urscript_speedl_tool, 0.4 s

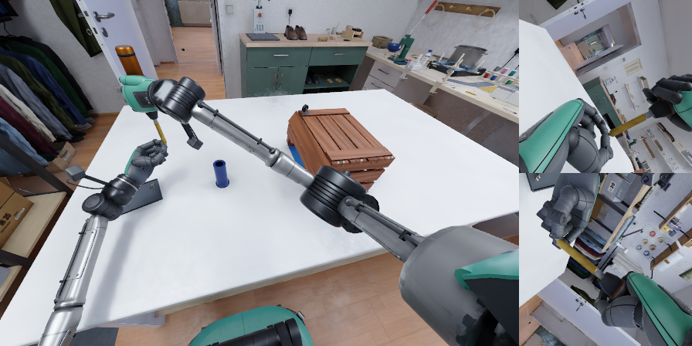R -274 205 469, -24 13 96, -96 14 -26, 0, tips 34 64 102, 20 39 66, 5 37 66, -9 34 62, -22 32 59. L -256 334 409, 85 -23 48, 48 -4 -88, 0, tips 17 -40 106, 19 -51 108, 7 -45 63, -10 -42 57, -22 -41 52. Base. Head -14 37. Camera 1243, 3 74 67, 100 -4 0

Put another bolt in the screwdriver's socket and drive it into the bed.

speedl(in_tool([0.000, 0.000, 0.000, 0.00, 0.00, 0.00]), a=5) # right
rq_move(255) # right
set_thumb([0.000, 0.000, 0.000]) # right
set_index([0.000, 0.000, 0.000]) # right
set_middle([0.000, 0.000, 0.000]) # right
set_ring([0.000, 0.000, 0.000]) # right
set_little([0.000, 0.000, 0.000]) # right
speedl(in_tool([0.009, 0.002, 0.001, 0.00, -0.02, 0.01]), a=5) # left
rq_move(255) # left
set_thumb([0.000, -0.003, 0.000]) # left
set_index([0.000, 0.000, 0.000]) # left
set_middle([0.000, 0.000, 0.000]) # left
set_ring([0.000, 0.000, 0.000]) # left
set_little([-0.001, 0.000, -0.003]) # left
set_base([0.000, 0.000, 0.000])
set_head([0.00, 0.00])
